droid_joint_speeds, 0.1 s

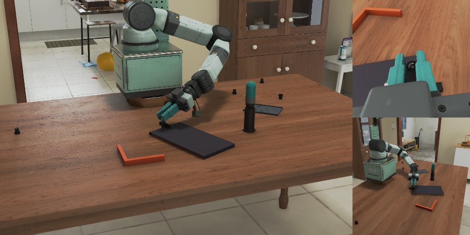R joints -89 106 -61 121 53 27 77, 374 -49 66, 35 -85 -40, -92 -38 0, 17. Camera 1975 -529 685, -89 30 -35, 32 95 -1

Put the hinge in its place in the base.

[0.23, -0.27, -0.12, 0.10, -0.03, -0.02, -0.21, 1.00]
